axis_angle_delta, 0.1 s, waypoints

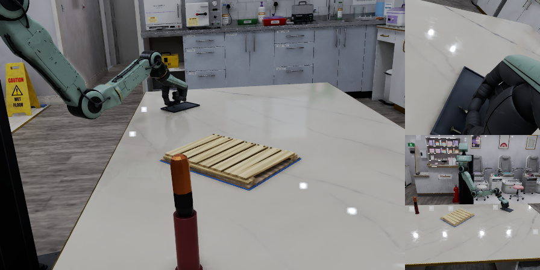R 346 636 15, -9 11 -99, 60 80 3, 0, tips 22 48 129, 26 64 130, 8 53 80, -13 50 71. Base. Camera 870 -999 445, -23 92 -32, 97 22 -5

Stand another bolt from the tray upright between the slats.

position: 0.3 -0.2 1.0; thumb: 0.0 0.1 -0.1; index: 0.0 -0.2 -0.1; middle: 0.0 0.0 0.0; ring: 0.0 -0.1 0.1
base: 0.0 0.0 0.0
